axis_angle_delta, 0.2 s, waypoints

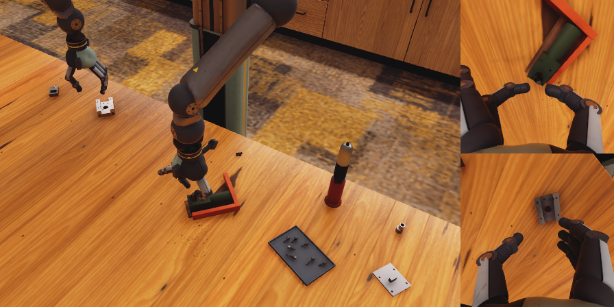R 397 -179 879, -1 0 -100, -64 77 0, 60, tips 0 -34 145, 23 44 147, 0 44 147, -23 44 147. L 549 355 831, -4 -5 -100, 20 98 -5, 22, tips 0 21 129, 23 -102 129, 0 -19 131, -23 -103 129. Base. Camera 1128 845 1679, -61 -39 -69, -54 84 0

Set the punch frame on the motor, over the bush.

right position: -2.2 0.7 -3.3; rotation: 0.04 -0.06 1.00 5.5; gripper: 7.2; thumb: 0.0 -1.3 -0.1; index: 0.0 0.1 -0.1; middle: 0.0 0.1 -0.1; ring: 0.0 0.1 -0.1
left position: 0.0 0.0 -0.1; thumb: 0.0 0.1 0.0; index: 0.0 0.0 0.0; middle: 0.0 0.0 -0.1; ring: 0.0 0.0 0.0
